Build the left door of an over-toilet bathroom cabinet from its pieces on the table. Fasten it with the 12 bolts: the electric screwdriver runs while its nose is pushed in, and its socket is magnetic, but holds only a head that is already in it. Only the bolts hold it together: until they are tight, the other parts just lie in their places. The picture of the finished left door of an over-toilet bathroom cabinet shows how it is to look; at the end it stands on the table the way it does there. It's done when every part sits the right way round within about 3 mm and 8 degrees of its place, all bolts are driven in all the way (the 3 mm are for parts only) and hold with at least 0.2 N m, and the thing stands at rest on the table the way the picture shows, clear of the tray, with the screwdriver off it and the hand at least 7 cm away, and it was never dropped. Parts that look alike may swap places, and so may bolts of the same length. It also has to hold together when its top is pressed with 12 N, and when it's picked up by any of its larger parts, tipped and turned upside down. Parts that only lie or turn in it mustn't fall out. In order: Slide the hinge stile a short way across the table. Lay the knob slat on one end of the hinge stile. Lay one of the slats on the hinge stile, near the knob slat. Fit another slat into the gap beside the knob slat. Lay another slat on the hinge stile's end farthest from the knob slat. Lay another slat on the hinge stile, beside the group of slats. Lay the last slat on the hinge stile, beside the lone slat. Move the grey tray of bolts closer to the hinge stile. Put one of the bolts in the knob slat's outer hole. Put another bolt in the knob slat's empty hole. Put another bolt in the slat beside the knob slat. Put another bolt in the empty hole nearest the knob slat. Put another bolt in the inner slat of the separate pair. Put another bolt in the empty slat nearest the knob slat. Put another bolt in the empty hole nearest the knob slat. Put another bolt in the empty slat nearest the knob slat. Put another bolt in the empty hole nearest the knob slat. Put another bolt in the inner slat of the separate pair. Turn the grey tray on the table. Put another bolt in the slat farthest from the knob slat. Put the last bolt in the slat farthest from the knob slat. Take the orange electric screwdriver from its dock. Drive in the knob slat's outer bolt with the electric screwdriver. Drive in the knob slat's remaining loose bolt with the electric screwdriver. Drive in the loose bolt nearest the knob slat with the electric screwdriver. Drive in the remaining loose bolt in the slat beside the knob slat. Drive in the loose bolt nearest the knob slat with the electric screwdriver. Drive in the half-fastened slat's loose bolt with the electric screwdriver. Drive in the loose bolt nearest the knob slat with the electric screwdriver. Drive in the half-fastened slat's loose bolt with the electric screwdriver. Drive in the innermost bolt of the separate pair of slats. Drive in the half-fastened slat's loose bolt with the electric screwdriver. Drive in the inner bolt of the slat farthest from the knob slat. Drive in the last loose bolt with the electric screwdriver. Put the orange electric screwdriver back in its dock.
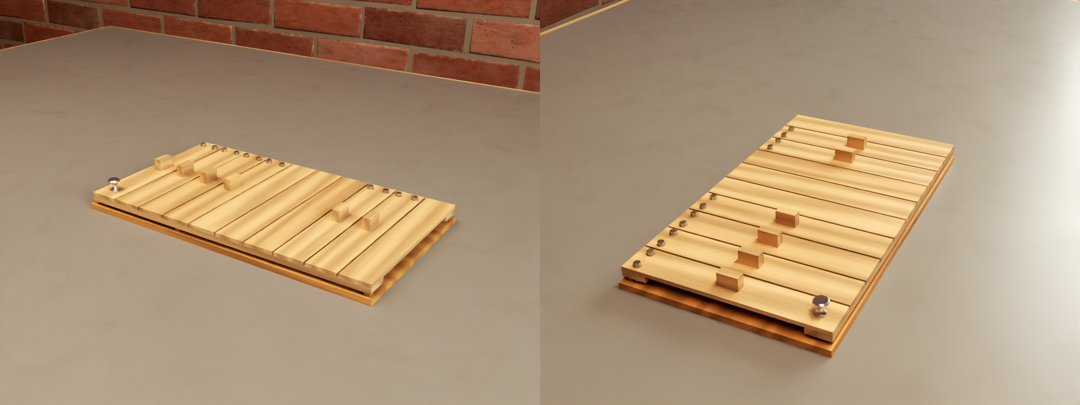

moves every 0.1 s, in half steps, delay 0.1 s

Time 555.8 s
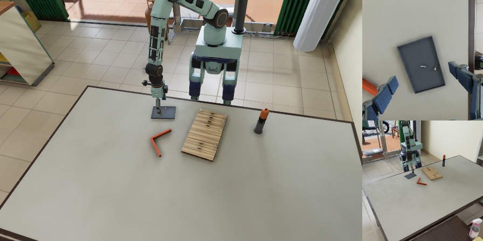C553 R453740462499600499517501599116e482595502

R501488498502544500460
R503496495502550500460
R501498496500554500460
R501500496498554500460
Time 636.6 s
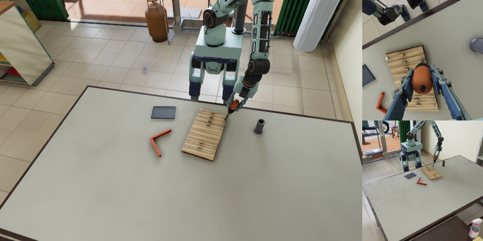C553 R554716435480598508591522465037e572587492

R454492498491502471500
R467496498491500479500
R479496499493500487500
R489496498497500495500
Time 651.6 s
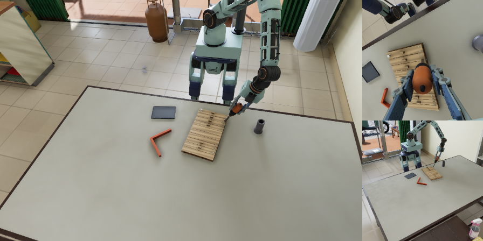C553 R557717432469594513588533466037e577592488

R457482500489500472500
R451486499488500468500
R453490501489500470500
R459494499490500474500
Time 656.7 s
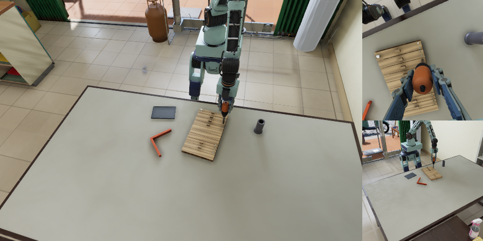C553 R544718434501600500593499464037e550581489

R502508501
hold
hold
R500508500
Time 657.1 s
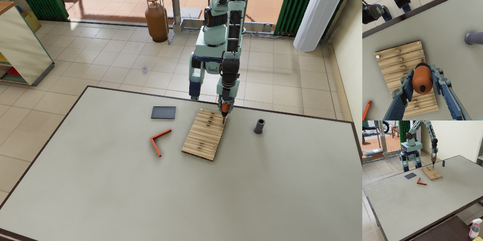C553 R544718434500600500593500464037e550581489

hold
R500508502
hold
hold
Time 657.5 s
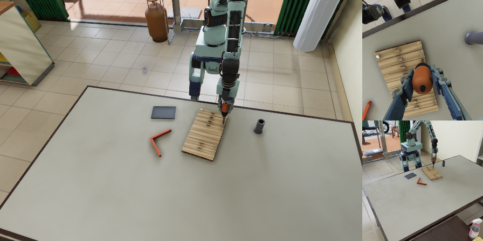C553 R544719434501600500593499464037e550581489

R500508500
hold
hold
R500508502
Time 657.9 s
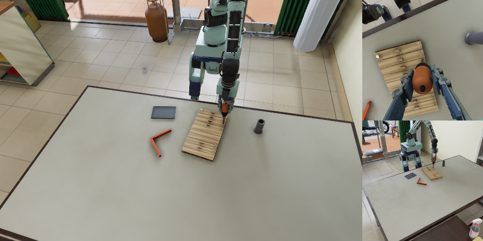C553 R544719434501600500593499464037e550581489

hold
hold
hold
R502510501
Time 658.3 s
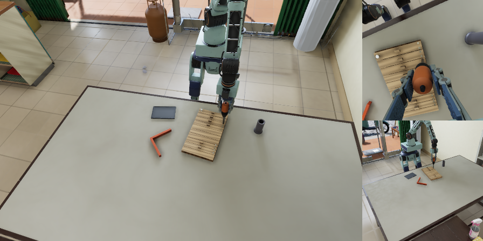C553 R544719434501600500593499464037e550581489

hold
hold
hold
hold
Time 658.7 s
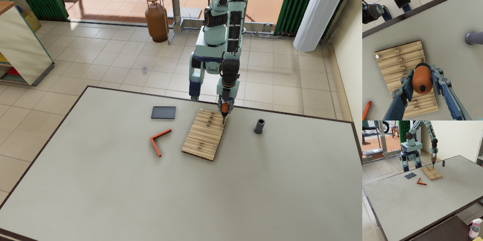C553 R544719434500600500593500464037e550581489

hold
R500508500
hold
hold
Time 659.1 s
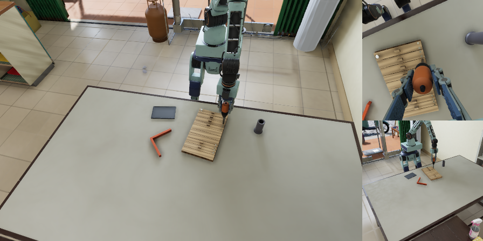C553 R544719434501600500593500464037e550581489

R500508502
hold
hold
hold
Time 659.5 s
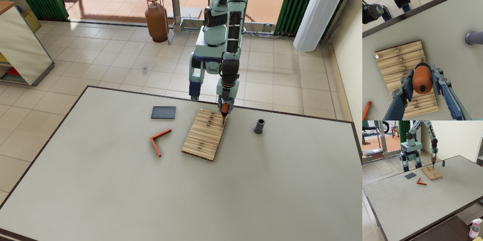C553 R544719434501600500593499464037e550581489

hold
R500508502
hold
hold
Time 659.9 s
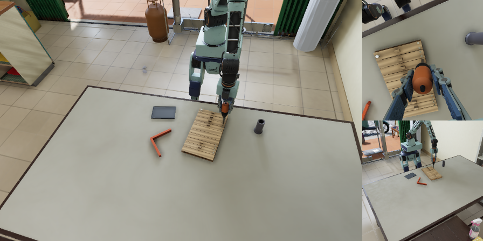C553 R544719434501600500593499464037e550581489

hold
hold
R500510502
hold
hold
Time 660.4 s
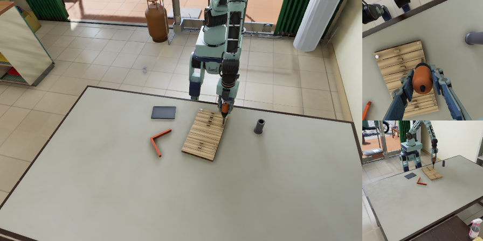C553 R544719434501600500593499464037e550581489

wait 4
R502506500
R508498498503500503500
R515494494504500509500
R527498492506500515500
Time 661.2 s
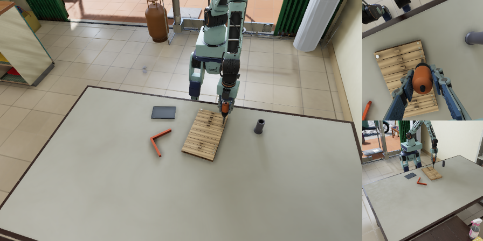C553 R545719433499600501593501464037e551582489

R532502488509500521500
R534506488509500522500
R534508488509500522500
R535510490509500522500
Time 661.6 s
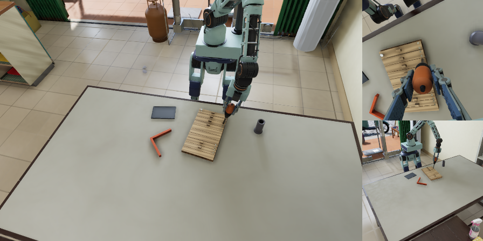C553 R551719431482598508591520464037e566588487

R533510492507500521500
R527510494506500517500
R521508495507500511500
R513504495505500503500
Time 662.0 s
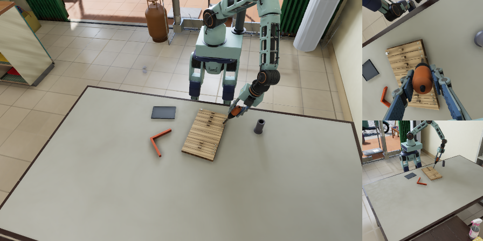C553 R557721429463592514586539466037e579598484

R504496499
R497486503498500492500
R490478502496500493500
R490480500497500495500
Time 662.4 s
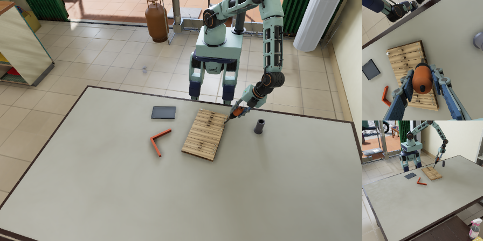C553 R558719429464592515586539467037e578597485

R489488496496500493500
R479488497495500487500
R469484497493500479500
R458484497489500472500
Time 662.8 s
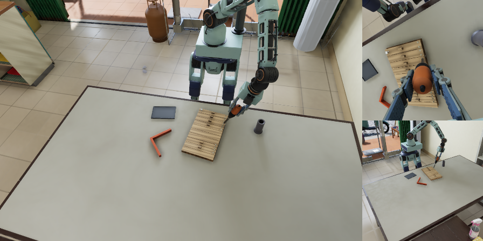C553 R555717428472595511589530466037e571591486

R452488497488500468500
R454490496489502470500
R460492495490502476500
R473494498494500483500
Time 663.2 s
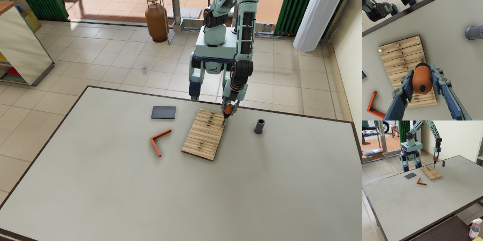C553 R545715427494600503593506463037e553583488

R485496499496500491500
hold
hold
hold
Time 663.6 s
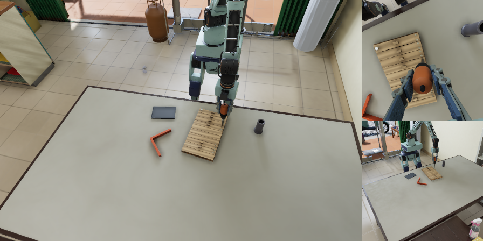C553 R542714427501600500593499463037e549582488

hold
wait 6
R500498502
R503502514500500498500
R507508523
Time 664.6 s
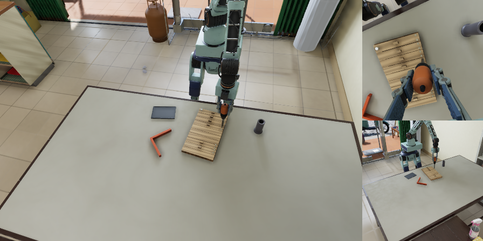C553 R542714427500600500593500463037e550582488

R506510519
R502508508
R500506500
R500504498
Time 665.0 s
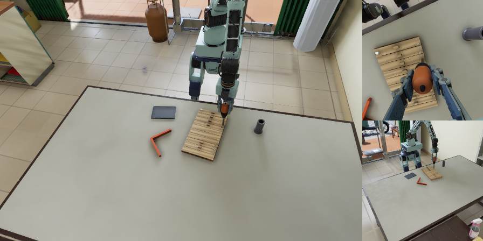C553 R543717431501600500593499463037e549581489

hold
hold
hold
hold
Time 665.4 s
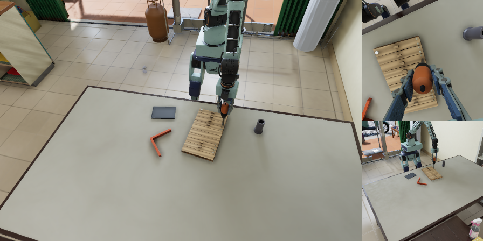C553 R543717430501600500593499463037e550581488

hold
hold
R500504500
R500506500
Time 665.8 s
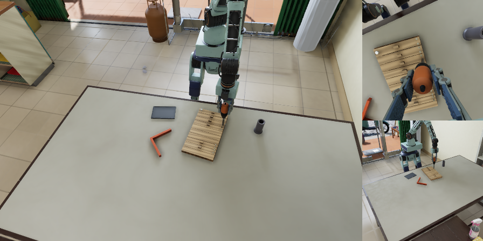C553 R543717430501600500593499463037e550581488

R500506500
R500506500
hold
R500506500
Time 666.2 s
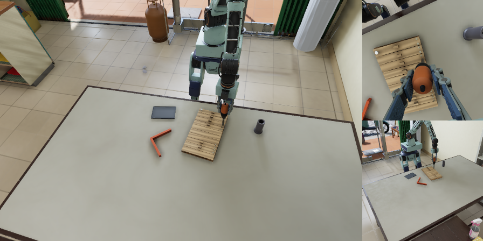C553 R543717430501600500593499463037e549582488

R500508502
hold
hold
hold
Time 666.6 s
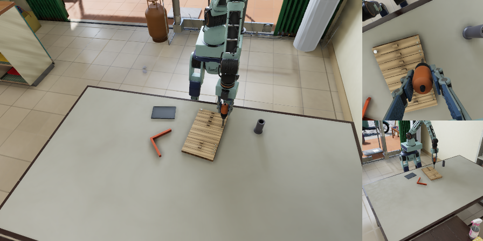C553 R543717430501600498593499463037e549582488

hold
hold
hold
hold
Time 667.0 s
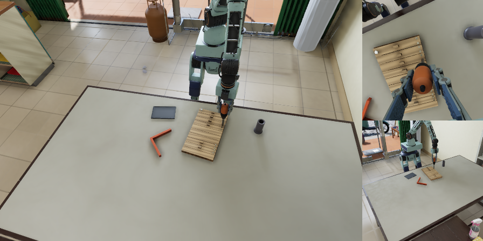C553 R543718430500600499593499463037e550582488

hold
R502506501
R502508501
hold
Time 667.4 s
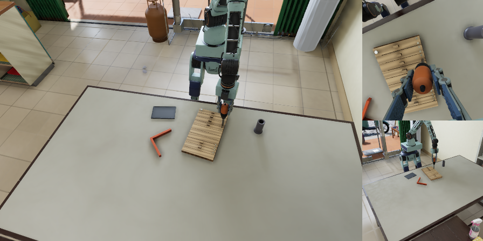C553 R543718430500600499593499463037e550582488

hold
R502508501
hold
hold
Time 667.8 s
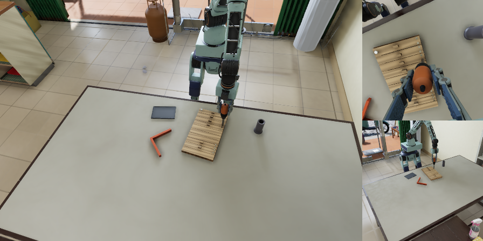C553 R543718430500600499593500463037e550582488

hold
R500508502
hold
R502508501
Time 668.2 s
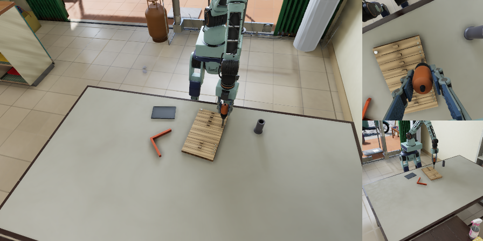C553 R543718430501600499593499463037e550582487

R502508501
hold
hold
R502508501
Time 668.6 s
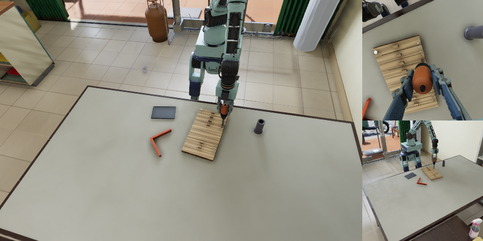C553 R543718430500600500593499463037e550582487

R502510501
hold
hold
hold
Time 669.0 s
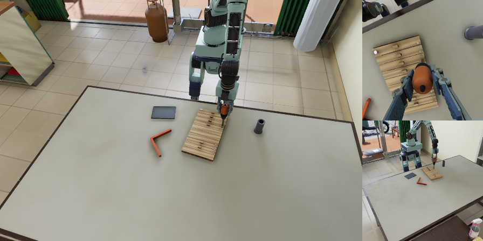C553 R543719430500600500593500463037e550583487

hold
hold
hold
hold
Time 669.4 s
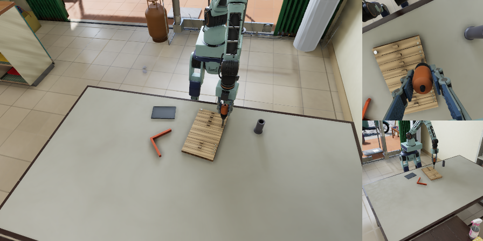C553 R543719430500600500593500463037e550583487

hold
R502510501
hold
hold
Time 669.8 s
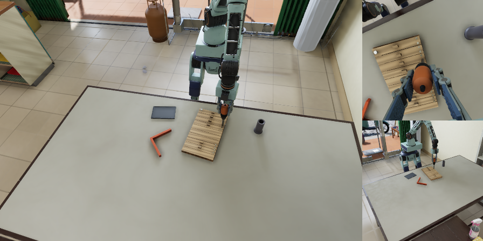C553 R543719430500600500593500463037e550583487

hold
hold
hold
hold
